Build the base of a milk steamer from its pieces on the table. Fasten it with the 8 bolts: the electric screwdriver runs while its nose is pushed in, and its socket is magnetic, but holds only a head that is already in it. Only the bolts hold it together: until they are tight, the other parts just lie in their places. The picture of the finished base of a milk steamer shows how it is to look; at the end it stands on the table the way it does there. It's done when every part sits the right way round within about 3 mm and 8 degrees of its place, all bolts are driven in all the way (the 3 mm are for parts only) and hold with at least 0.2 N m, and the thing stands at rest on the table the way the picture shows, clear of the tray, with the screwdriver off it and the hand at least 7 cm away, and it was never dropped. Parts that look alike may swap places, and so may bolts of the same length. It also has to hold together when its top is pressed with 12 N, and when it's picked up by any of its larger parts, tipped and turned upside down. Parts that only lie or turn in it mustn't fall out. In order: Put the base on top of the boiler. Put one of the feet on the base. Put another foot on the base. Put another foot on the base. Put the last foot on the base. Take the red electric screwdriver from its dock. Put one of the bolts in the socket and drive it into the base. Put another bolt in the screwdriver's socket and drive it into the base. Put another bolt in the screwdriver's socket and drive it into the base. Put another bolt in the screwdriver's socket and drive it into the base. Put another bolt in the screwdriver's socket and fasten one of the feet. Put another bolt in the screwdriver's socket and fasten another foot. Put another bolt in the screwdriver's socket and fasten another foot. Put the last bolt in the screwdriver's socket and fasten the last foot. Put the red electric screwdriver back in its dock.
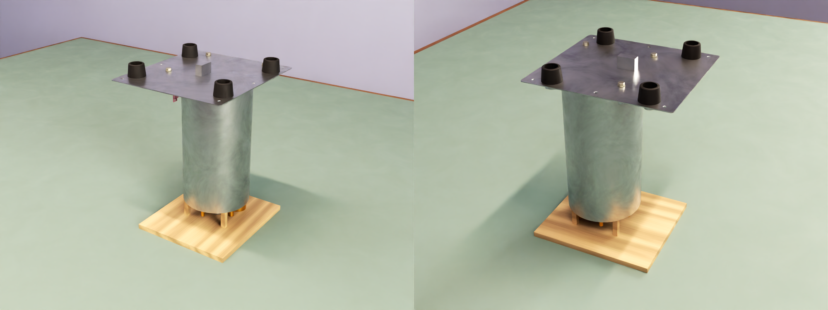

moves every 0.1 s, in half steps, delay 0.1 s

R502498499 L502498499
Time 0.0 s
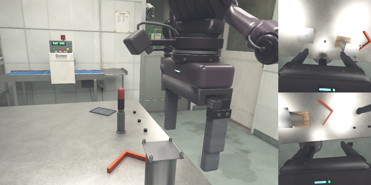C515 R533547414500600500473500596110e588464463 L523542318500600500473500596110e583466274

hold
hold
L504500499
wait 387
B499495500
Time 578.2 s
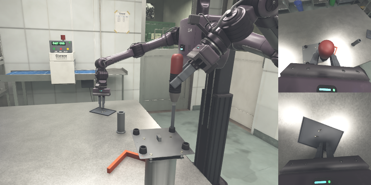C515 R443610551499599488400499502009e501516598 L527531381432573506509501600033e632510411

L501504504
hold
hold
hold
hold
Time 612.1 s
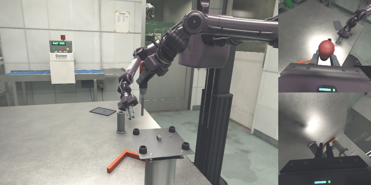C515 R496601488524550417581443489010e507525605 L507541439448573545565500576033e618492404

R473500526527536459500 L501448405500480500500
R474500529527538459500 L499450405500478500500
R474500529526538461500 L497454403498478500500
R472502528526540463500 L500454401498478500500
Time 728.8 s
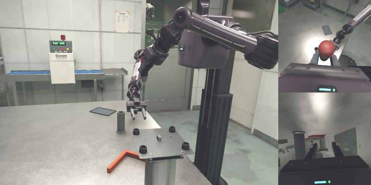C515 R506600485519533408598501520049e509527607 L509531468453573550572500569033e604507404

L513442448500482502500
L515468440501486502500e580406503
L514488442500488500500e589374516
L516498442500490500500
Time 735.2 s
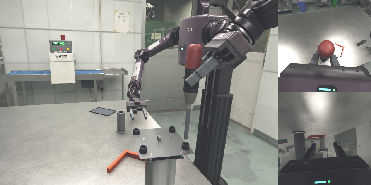C515 R507600485519533408598501520060e509527607 L532524357432573506509500600033e632464413

hold
hold
hold
hold
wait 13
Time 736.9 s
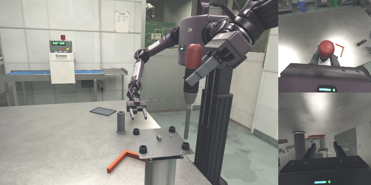C515 R507600485519533408598501520060e509527607 L532524357432573506509500600033e632464413

hold
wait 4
L503498505
L505498505
L505500505
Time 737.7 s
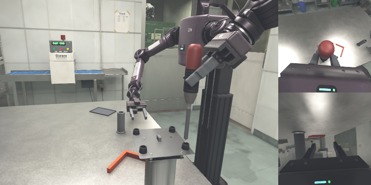C515 R507600485519533408598501520060e509527607 L532524358432573506509500600033e632464413

L505500505
L505504505
L503506505
L501506504
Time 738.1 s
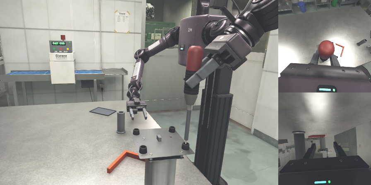C515 R507600485519533408598501520060e509527607 L532525358432573506509500600033e633464413

L501506504
L503504505
L503502505
L503500503
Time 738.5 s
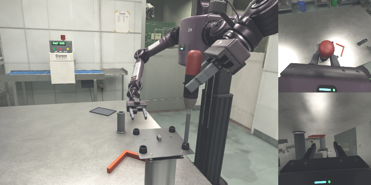C515 R507600485519533408598501520060e509527607 L532527358432573506509500600033e632465413

L503500503
hold
L501498504
L501498504
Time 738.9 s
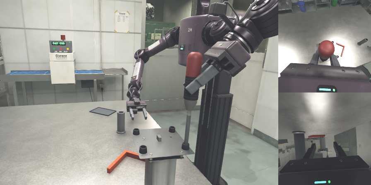C515 R507600485519533408598501520060e509527607 L532528358432573506509500600033e632465413

L503500505
hold
L503498505
hold
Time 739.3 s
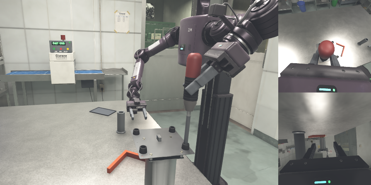C515 R507600485519533408598501520060e509527607 L532529358432573506509500600033e633466413

hold
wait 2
Le499526489
hold
L501498502
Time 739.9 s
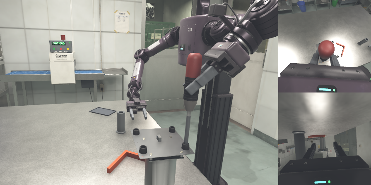C515 R507600485519533408598501520060e509527607 L532529358432573506509500600033e633468412

hold
hold
hold
hold
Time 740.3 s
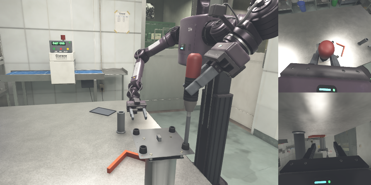C515 R507600485519533408598501520060e509527607 L532529358432573506509500600033e633469412

hold
hold
L503494505
hold
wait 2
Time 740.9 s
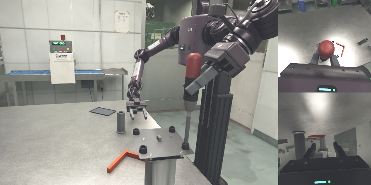C515 R507600485519533408598501520060e509527607 L532529358432573506509500600033e633468412

hold
L503496505
L503498503
hold
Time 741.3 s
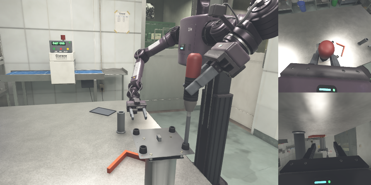C515 R507600485519533408598501520060e509527607 L532529358432573506509500600033e633468412

hold
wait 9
L503500505
L503502505
L501504504
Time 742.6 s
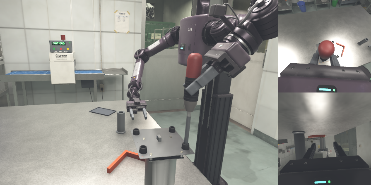C515 R507600485519533408598501520060e509527607 L532529358431572506509500600033e633469412

L501508504
hold
hold
hold
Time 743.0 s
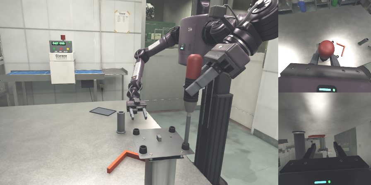C515 R507600485519533408598501520060e509527607 L532529358431572506509501600033e633469412

L501506502
hold
hold
hold
